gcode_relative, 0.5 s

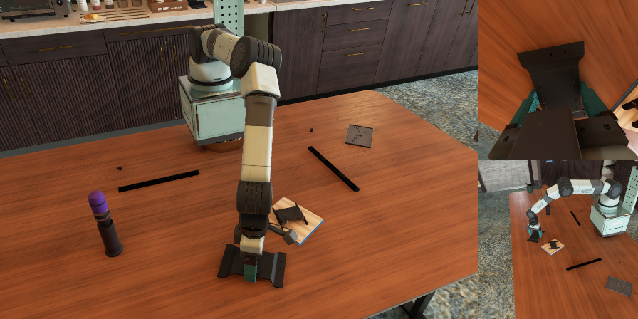R 598 -111 778, 0 0 -100, -85 52 0, 80. Camera 1099 -329 1505, -76 28 -59, 35 94 -1

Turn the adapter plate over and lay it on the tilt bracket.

G91 G1 X-15.7 Y30.4 Z36.2 A-0.4 B0.1 C-10.2 S69.8
